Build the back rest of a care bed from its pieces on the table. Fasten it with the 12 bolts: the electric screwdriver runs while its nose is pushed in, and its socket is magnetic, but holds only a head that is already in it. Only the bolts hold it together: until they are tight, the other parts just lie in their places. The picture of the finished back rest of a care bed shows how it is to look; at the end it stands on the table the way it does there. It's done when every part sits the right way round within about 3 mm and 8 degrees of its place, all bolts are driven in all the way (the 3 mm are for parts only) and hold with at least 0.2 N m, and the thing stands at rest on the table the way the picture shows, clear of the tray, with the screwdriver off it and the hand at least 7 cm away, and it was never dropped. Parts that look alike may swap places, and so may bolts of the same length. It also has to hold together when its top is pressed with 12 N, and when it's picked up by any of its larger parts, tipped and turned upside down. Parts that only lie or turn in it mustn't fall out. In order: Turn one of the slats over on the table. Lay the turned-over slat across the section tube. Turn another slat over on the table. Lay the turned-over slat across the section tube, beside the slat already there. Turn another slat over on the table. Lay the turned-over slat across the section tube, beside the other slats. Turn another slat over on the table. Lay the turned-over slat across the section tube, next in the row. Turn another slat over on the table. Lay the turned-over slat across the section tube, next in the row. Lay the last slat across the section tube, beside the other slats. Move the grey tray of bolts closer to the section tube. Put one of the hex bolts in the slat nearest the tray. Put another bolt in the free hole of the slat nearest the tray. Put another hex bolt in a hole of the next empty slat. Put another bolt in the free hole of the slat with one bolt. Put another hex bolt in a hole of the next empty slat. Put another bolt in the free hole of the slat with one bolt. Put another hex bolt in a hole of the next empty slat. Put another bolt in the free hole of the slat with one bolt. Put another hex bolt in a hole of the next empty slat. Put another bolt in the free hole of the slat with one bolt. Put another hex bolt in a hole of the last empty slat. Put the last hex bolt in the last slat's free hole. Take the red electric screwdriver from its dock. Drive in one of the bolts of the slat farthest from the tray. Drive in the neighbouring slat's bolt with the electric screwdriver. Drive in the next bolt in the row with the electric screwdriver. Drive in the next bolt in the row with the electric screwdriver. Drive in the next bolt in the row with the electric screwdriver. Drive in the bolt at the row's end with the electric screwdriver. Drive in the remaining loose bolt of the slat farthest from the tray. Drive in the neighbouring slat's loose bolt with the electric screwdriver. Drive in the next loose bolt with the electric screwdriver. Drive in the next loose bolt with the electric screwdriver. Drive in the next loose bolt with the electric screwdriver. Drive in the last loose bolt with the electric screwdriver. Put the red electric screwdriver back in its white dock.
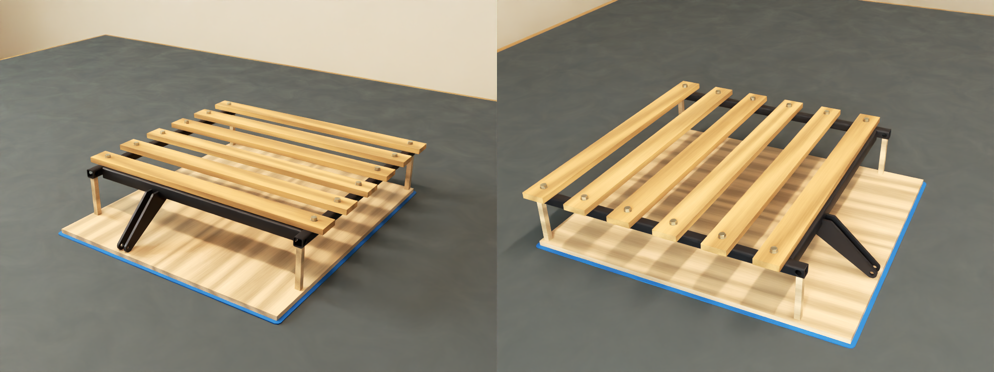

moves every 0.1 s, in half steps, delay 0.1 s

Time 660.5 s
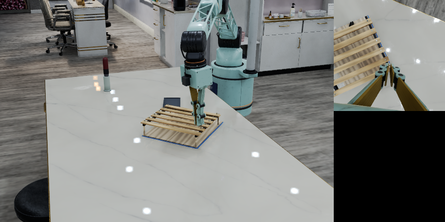C522 R533667630508600501549497413005e558557740

hold
R500502500
hold
hold
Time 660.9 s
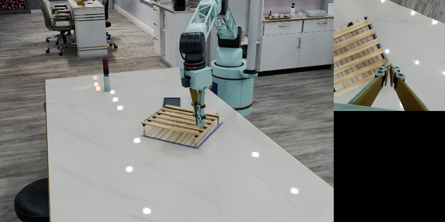C522 R533668630510599501549496413005e557558740

hold
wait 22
R495502496
R489506492
R483510489
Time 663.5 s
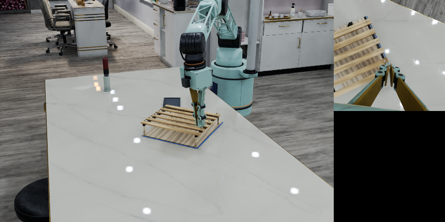C522 R533668630510600501549496413005e557559739

R479510486
R479510486
R480514488
R485510493
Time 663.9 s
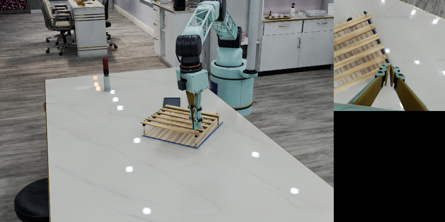C522 R529670627510599502549496413005e554566737

R493510495
R498506496
R499504498
hold
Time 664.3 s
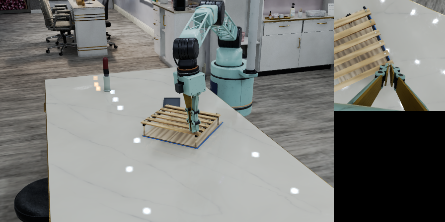C522 R527672626510599501549496413005e553569736

hold
hold
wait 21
R500502500
R502506499
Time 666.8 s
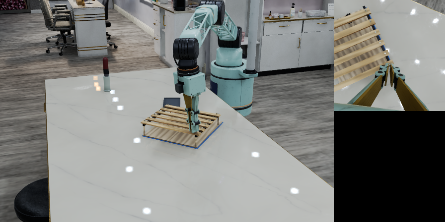C522 R526672626510599501549496413005e553569736

R501508502
R501506502
hold
hold
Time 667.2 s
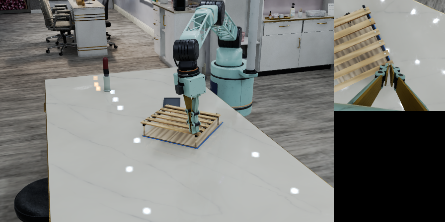C522 R527674626510599501549496413005e553569736

hold
hold
hold
hold
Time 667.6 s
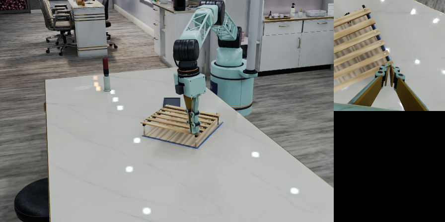C522 R527674626510599501549496413005e553569736

hold
hold
hold
hold
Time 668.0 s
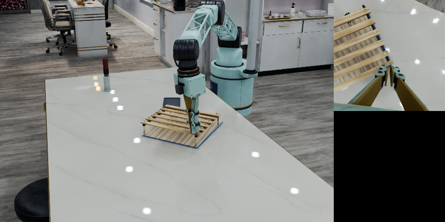C522 R527674626510599501549496413005e553569736

hold
hold
hold
hold
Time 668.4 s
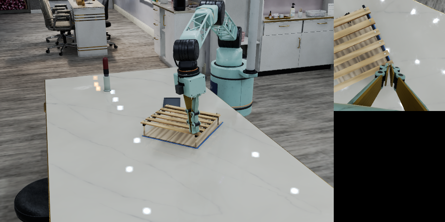C522 R527674626510599501549496413005e553569736

hold
hold
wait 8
R500502500
R500504500
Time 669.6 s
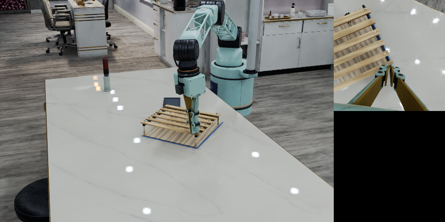C522 R527674626510599501549496413005e553569736

R499504498
R499502498
R500502500
R501504502
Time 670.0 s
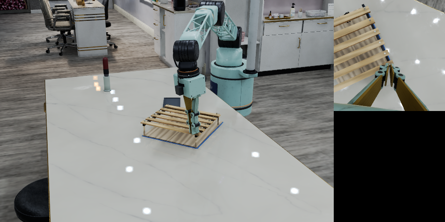C522 R527674626510599501549496413005e553570736

hold
R500502500
hold
hold
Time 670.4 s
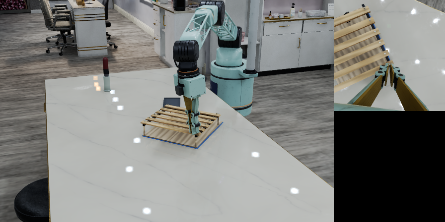C522 R527675626510599501549496413005e553570736

hold
hold
hold
hold
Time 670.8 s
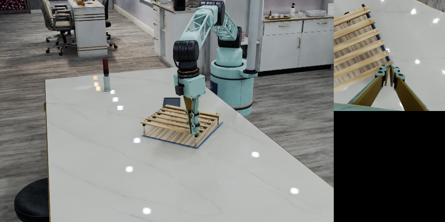C522 R527675626510599501549496413005e553570736

hold
hold
hold
hold
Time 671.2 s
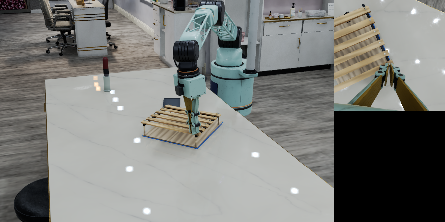C522 R527675626510599501549496413005e553570736

hold
hold
hold
hold
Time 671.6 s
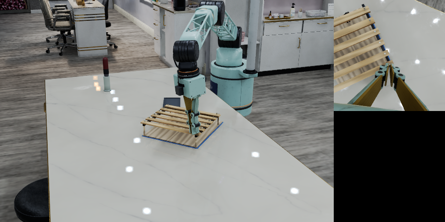C522 R527675626510599501549496413005e553570736

hold
hold
hold
hold
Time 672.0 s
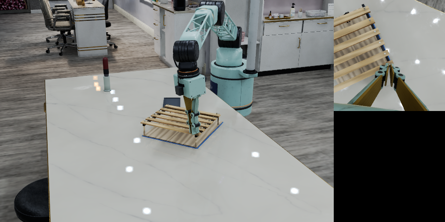C522 R527675626510599501549496413005e553570736

hold
hold
hold
hold
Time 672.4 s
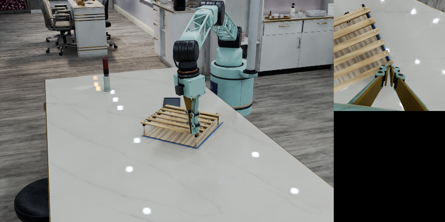C522 R527675626510599501549496413005e553570736

hold
hold
hold
hold
